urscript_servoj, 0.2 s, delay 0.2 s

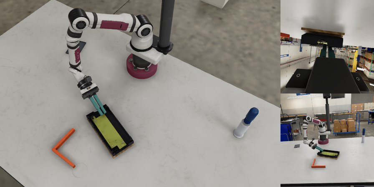R joints 33 60 112 50 81 -16, 366 22 47, 31 86 -40, -94 33 -3, 6. Camera 766 509 1086, -47 -32 -83, -56 83 0
servoj([0.5734, 1.0387, 1.9489, 0.8745, 1.4165, -0.2801])
rq_move(236)

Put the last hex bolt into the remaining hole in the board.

servoj([0.5679, 1.0235, 1.9621, 0.8948, 1.3918, -0.2705])
rq_move(255)
